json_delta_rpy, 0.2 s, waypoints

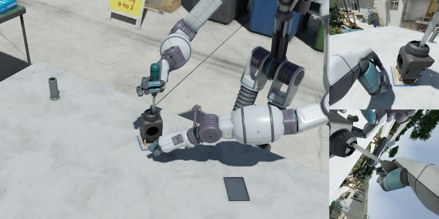R 736 -81 291, 97 -26 -1, 26 97 4, 0, tips 48 75 129, 29 48 84, 8 47 83. L 689 36 38, -10 -55 -83, -98 20 -1, 8, tips 24 -38 134, 26 -79 135, 9 -54 93. Base. Camera 1482 913 1112, -54 -59 -60, -76 64 5

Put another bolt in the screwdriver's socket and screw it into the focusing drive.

{"right": {"position": {"x": -0.9, "y": 0.5, "z": -3.7}, "rotation": {"roll": -0.2, "pitch": -0.3, "yaw": 0.0}, "thumb": {"thumb_x": -1.3, "thumb_y": 3.6, "thumb_z": -1.9}, "index": {"index_x": 1.2, "index_y": 7.0, "index_z": -11.1}, "middle": {"middle_x": 0.7, "middle_y": 8.0, "middle_z": -10.1}}, "left": {"position": {"x": 0.4, "y": 0.0, "z": 0.0}, "thumb": {"thumb_x": 0.1, "thumb_y": -0.5, "thumb_z": 0.0}, "index": {"index_x": 0.2, "index_y": 0.7, "index_z": 0.0}, "middle": {"middle_x": 0.0, "middle_y": 0.0, "middle_z": 0.1}}}
